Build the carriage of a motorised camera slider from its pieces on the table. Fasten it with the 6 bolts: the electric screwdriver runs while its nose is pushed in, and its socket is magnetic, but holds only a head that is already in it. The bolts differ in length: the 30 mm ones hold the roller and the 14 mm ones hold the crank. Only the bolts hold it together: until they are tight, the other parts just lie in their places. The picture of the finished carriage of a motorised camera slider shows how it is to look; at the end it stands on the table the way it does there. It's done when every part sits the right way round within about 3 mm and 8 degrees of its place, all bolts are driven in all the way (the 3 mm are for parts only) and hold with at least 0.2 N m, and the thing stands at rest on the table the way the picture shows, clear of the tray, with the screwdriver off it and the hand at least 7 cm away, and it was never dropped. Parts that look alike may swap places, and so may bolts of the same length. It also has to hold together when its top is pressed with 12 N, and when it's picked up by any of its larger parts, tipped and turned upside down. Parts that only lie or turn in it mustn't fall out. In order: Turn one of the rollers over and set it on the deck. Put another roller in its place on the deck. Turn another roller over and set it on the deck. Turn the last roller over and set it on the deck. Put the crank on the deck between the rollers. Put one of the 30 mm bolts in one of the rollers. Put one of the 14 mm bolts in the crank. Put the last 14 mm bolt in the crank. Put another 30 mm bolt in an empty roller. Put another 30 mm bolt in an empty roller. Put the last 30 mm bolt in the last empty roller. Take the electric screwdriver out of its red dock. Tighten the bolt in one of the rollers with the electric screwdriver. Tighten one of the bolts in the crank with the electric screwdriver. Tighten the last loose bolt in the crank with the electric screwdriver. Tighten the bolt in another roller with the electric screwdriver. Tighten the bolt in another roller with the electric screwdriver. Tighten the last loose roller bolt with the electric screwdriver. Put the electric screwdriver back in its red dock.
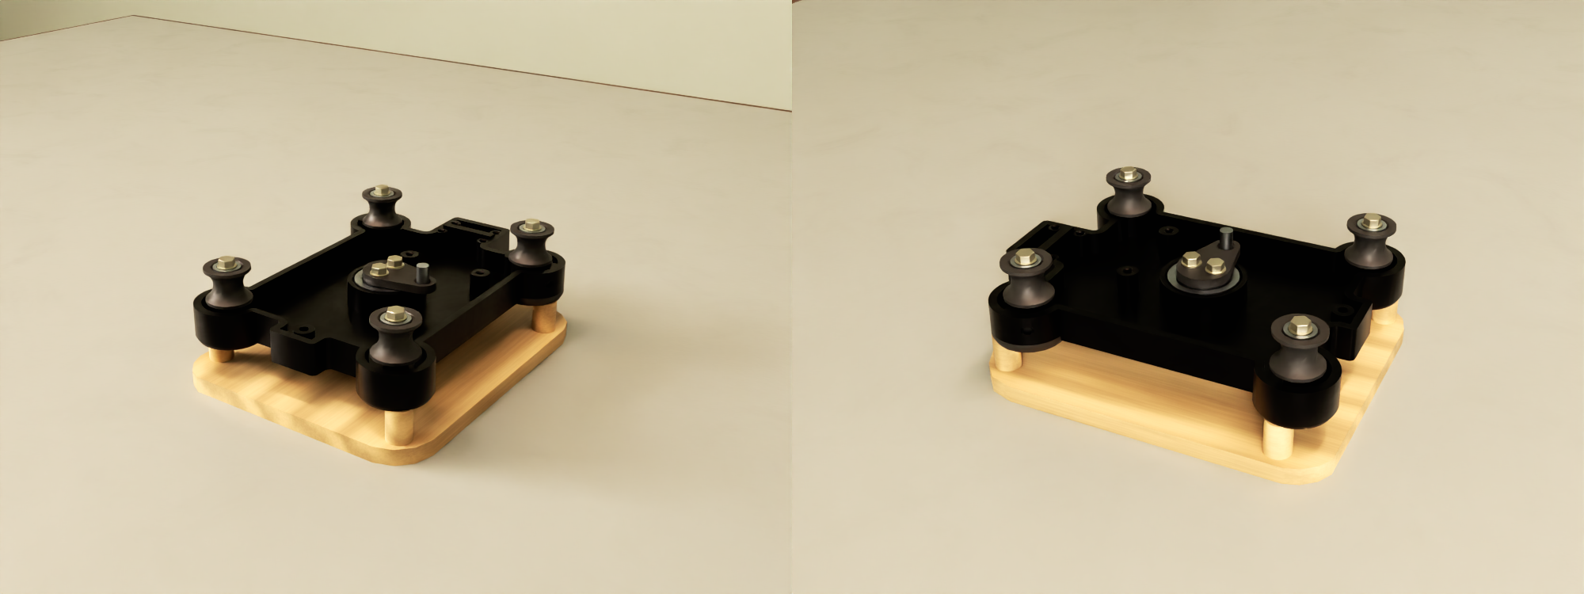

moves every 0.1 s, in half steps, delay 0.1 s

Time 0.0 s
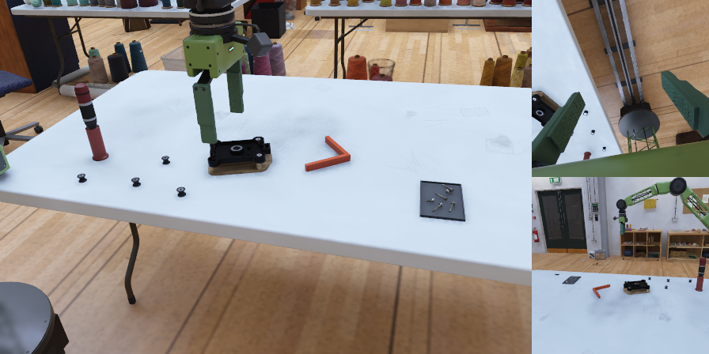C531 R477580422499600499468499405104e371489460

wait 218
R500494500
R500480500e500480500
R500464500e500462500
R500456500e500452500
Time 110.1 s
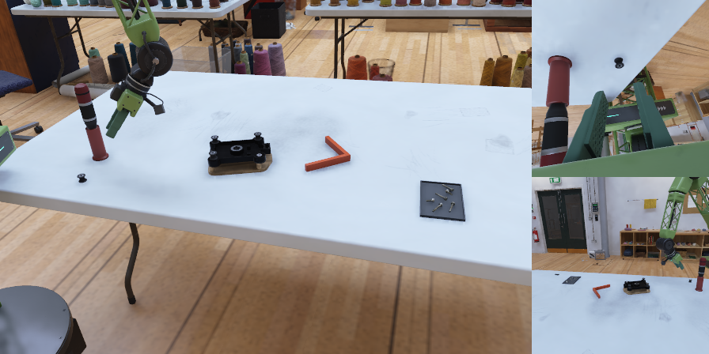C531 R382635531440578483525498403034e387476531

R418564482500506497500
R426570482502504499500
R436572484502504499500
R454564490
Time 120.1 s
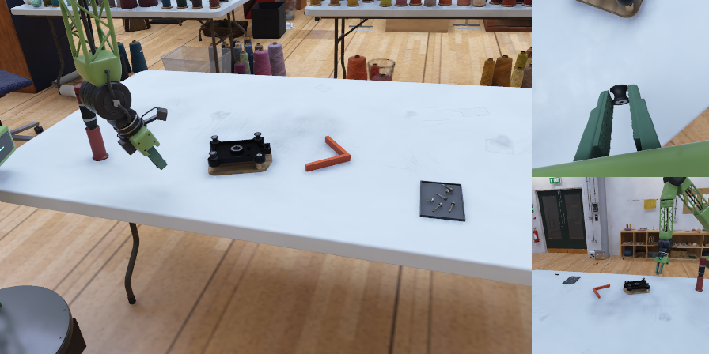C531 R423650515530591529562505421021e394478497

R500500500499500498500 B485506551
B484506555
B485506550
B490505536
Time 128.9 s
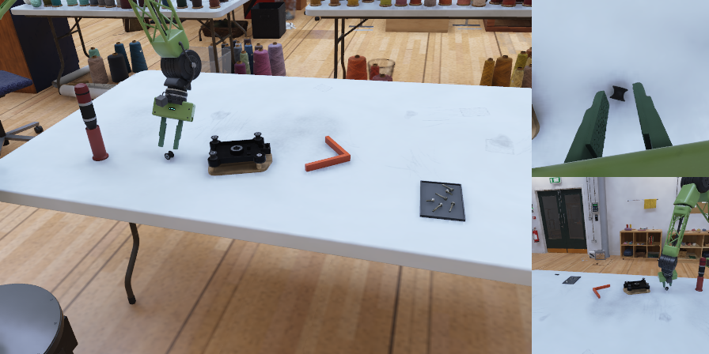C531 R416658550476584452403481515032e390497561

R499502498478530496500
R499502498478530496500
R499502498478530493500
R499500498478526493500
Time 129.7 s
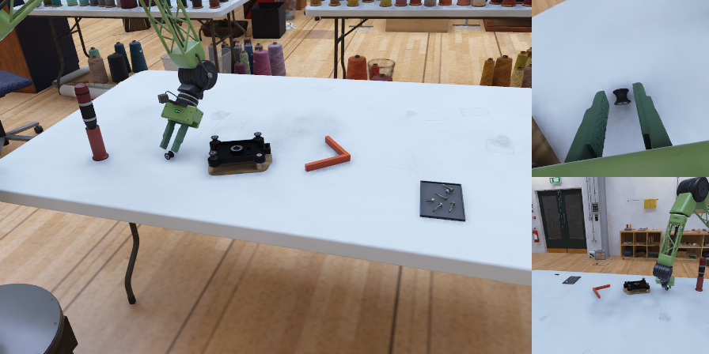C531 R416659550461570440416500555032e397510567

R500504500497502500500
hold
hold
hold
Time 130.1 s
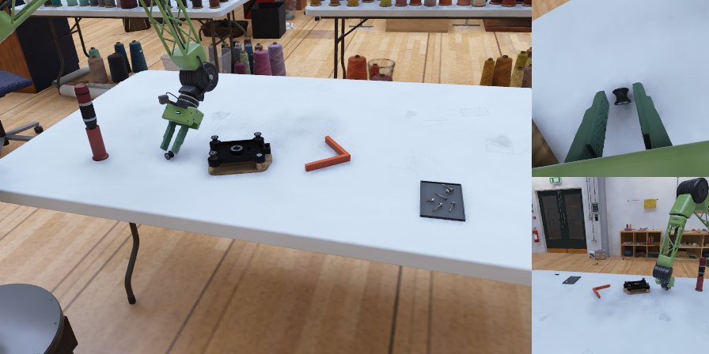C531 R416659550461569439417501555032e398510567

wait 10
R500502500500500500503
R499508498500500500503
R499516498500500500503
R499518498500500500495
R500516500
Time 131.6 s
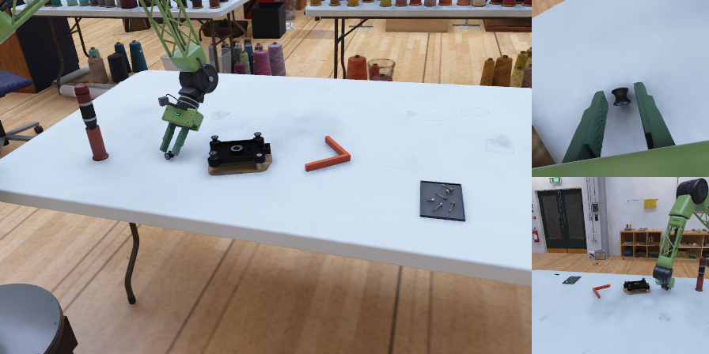C531 R415661550461569439417501555035e399512567

R500508500
R500504500
R500500500500500500483
hold
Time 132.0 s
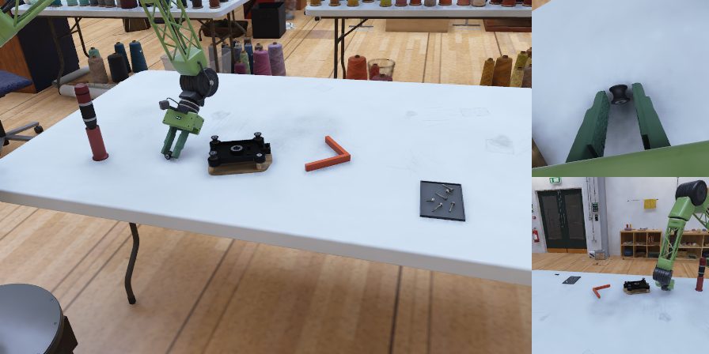C531 R415663550461569439417501555030e400513568

hold
hold
hold
R500496500500500500490
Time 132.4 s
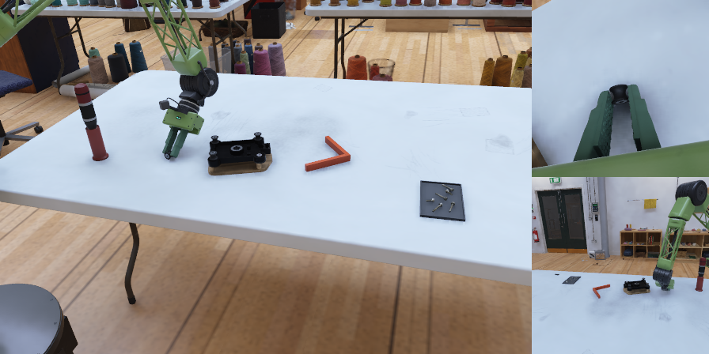C531 R415663550461569439417501555021e400514568

R500488500502500499500
R501484502512500492500
R503486503524500485500
R503488503531500481500
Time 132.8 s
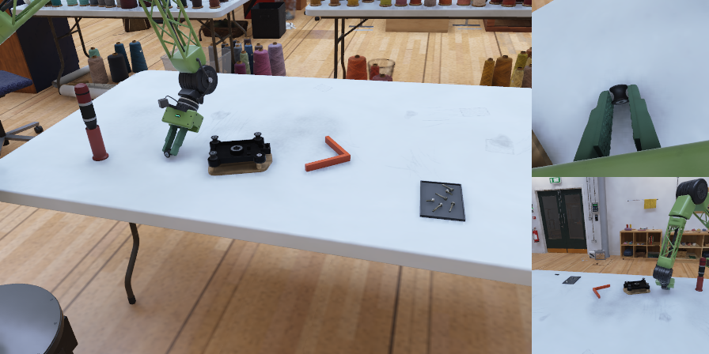C531 R415662550462572442417501555021e398510566

R502490506534500478500
R502494506534500478500
R503498503533500480500
R501500502522500486500
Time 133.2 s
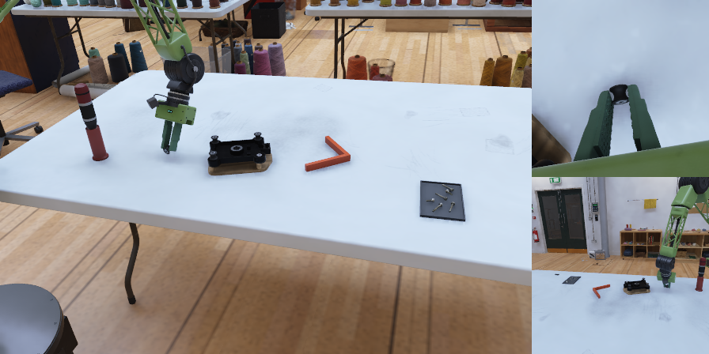C531 R416660551476590463417501555021e391495555

R501498502
hold
hold
hold
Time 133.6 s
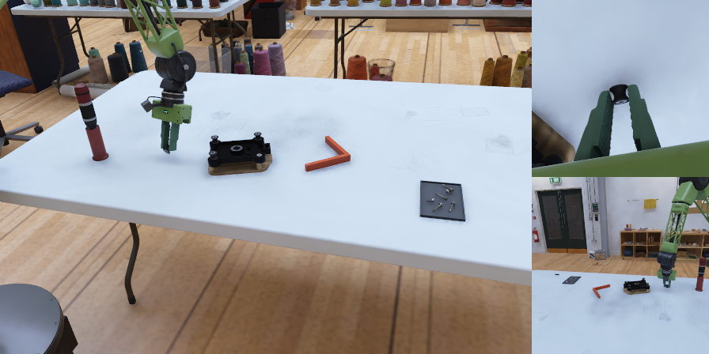C531 R416660551480593470417500555021e390493554

hold
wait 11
R502494499502500499500
R506478498
R516460494507500499500
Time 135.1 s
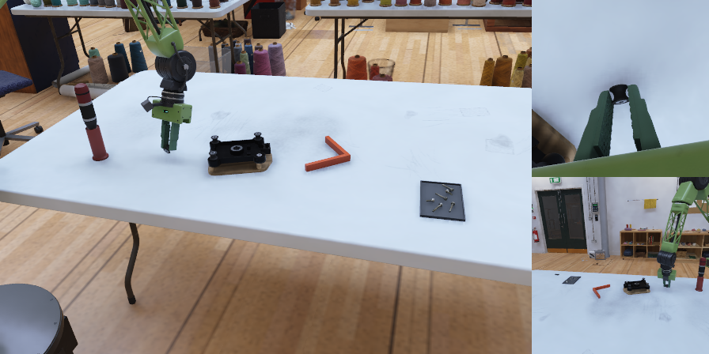C531 R416659551481593470417500555021e390493554

R533444492514498501500
R543436489522496504500
R549442489527494506500
R556452485531492505500
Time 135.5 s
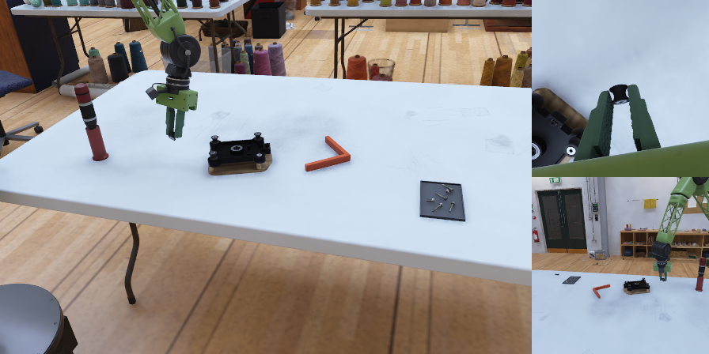C531 R425645549479596484415490552021e385484541

R562466483534492505500
R566474482537490503500
R569482482537490500500
R568486481537490497500
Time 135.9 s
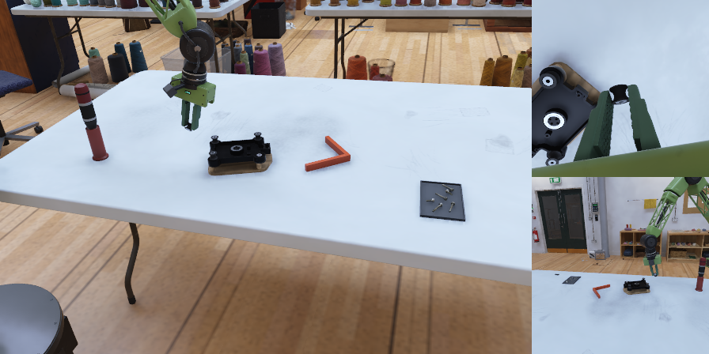C531 R437639545477597505413477543021e387483531

R567494479536490495500
R566500482535490491500
R565504483535490488500
R565504483534488487500
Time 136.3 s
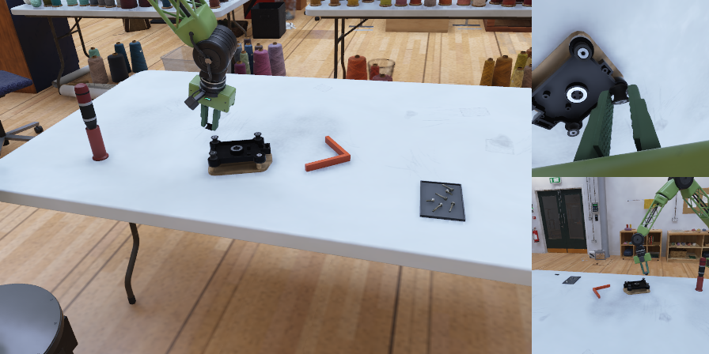C531 R454638541481593531408472528021e395488515

R564506482532490485500
R562508483532490482500
R561506484531490478500
R559512486530492477500
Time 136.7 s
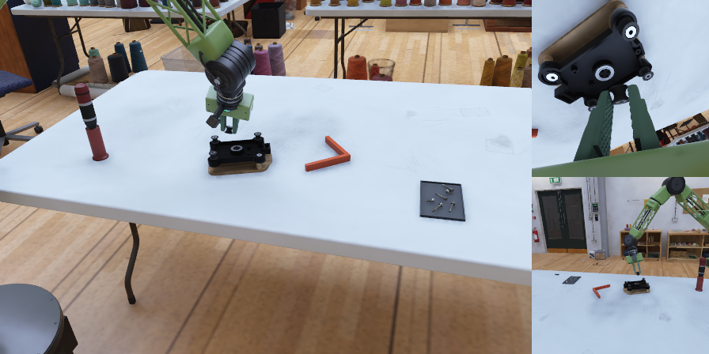C531 R467640537489585551403479514021e402496504

R559516486527492476500
R559526486524494476500
R559536486522496476500
R548542488517496483500
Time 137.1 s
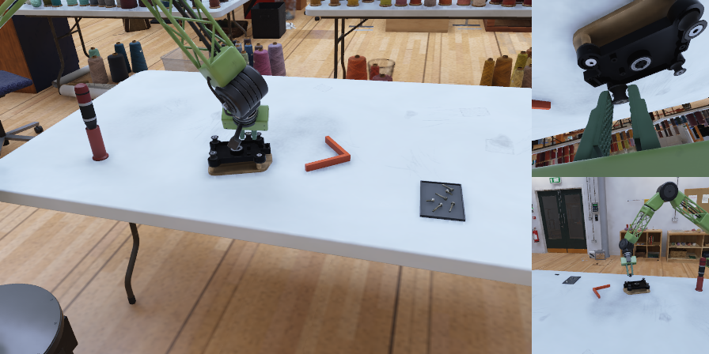C531 R479644534498577564401492507021e407503498

R526542493509498492500
R507532499503500497500
R501516502
hold
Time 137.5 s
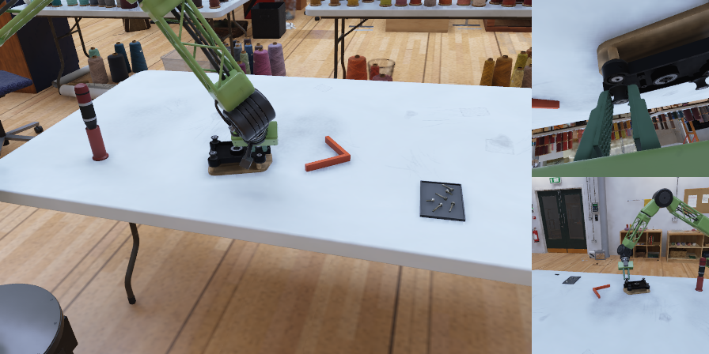C531 R484651533502572569400498505021e413512494

R498500501
hold
hold
hold
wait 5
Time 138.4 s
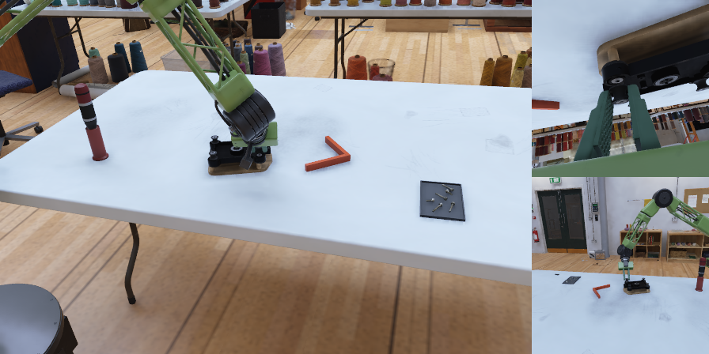C531 R484651533502573569400498505021e413513494

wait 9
R500504500
R500508500
R500512500
R500510500500500500515
R500506500500500500509
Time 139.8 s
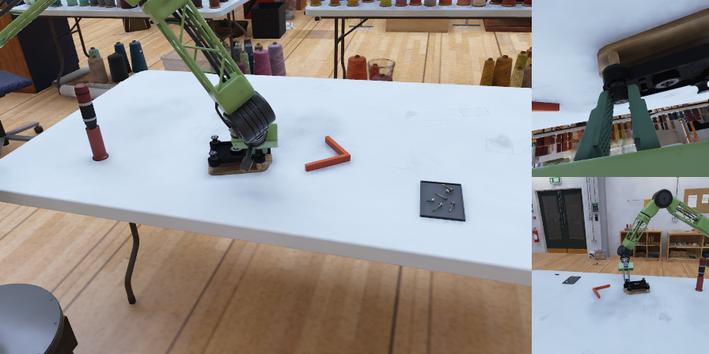C531 R484653533502573569400498505021e414514494

hold
hold
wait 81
R500498500
R500486500
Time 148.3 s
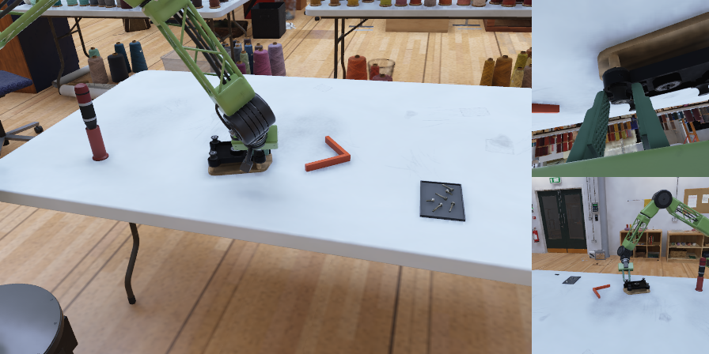C531 R484653533502573569400498505030e414514494

R500470500500498497500
R500470500501490492500
R500482500501480486500
R500494500501474483500
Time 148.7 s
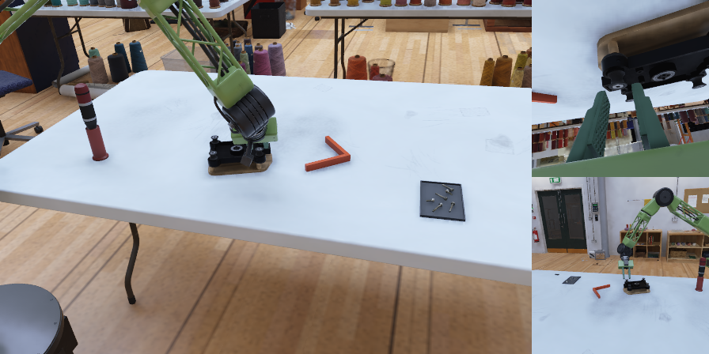C531 R484648533501572569400504498030e412511494

R497496500501470480500
R497496500502470477500
R497498500502470477500
R497496500503470479500
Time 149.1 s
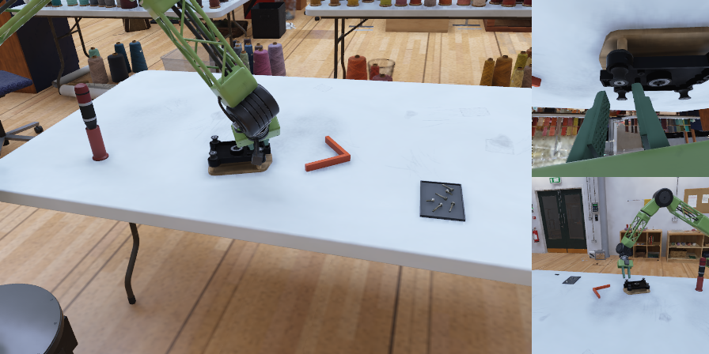C531 R483648533498572570404518479030e413512494

R500496500503470479503
R499494498503470479500
R497496500503468479500
R499496498503470479500
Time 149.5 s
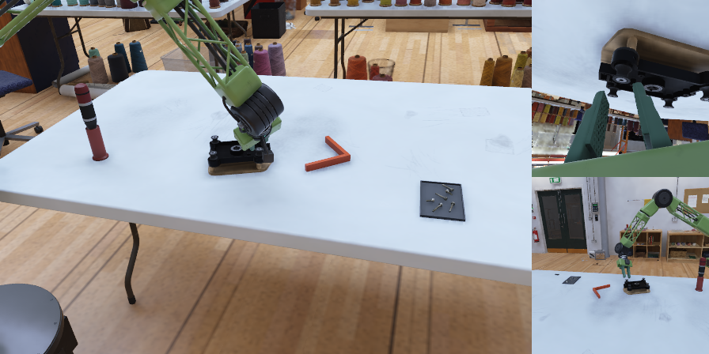C531 R483647533493571570415533458033e414513494

R499496498504470480500
R497496500506470479500
R498498501504470478500
R497496500503470479500
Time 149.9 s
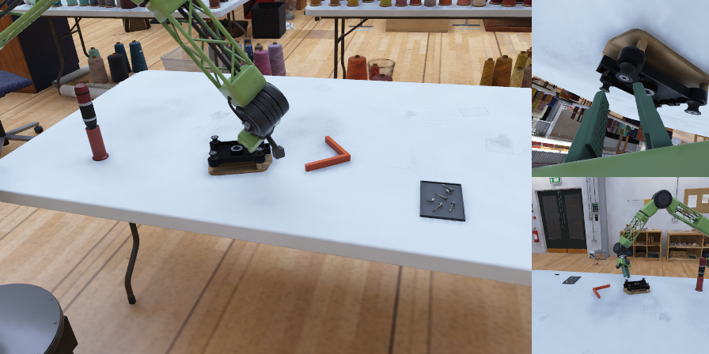C531 R483646533488570571436549441033e415515493

R497496500504470480500
R497496500506470479500
R497496500506470479500
R499494498506470479500
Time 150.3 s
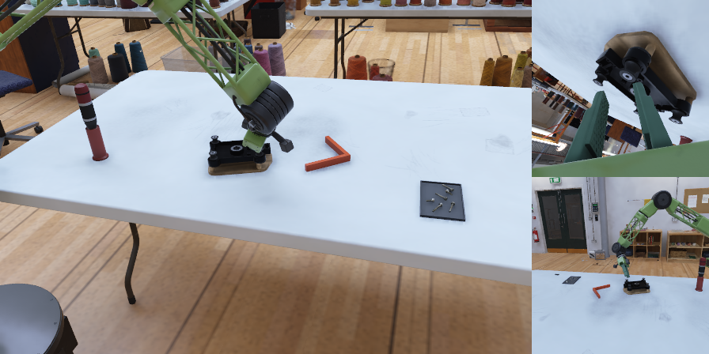C531 R482645532483570570456558432033e415515494

R499498498507468481500
R499496498507468481500
R498496501509470479500
R498496501509470479500
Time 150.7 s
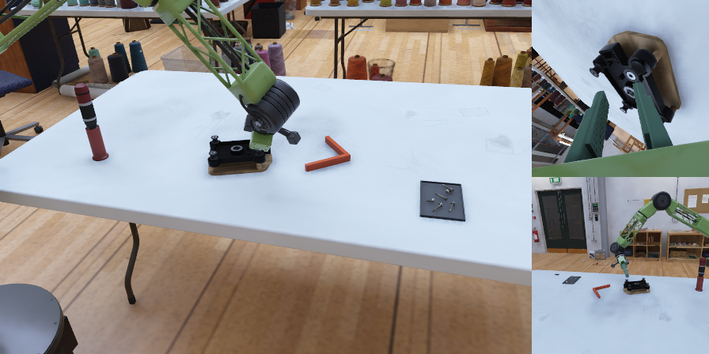C531 R482644532477569569486568428033e416517494

R497496500507470481500
R497496500507470481500
R497496500509470479500
R499498498509470479500
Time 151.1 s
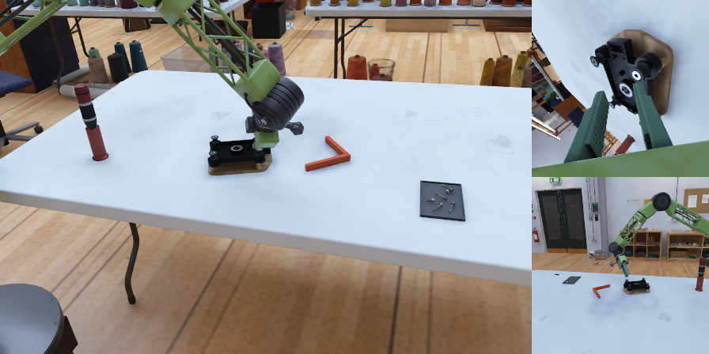C531 R482643532472568567513572432033e417519495

R499496498509470479500
R497496500510470481500
R497498500510470481500
R496496498510470481500
